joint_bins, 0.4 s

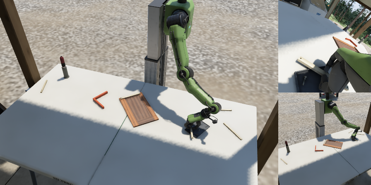R joints 23 31 43 -104 138, 336 -524 10, -10 -6 -99, -93 -34 11, 1, tips 18 35 106, 19 56 108, 7 45 65, -10 42 57. Torso joints 774. Base. Camera 461 -1585 1197, -32 69 -65, 91 42 -1

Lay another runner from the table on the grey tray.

129 128 126 131 128 0 128 128 128 128 128 128 128 128 128 128 128 128 128 128 128 128
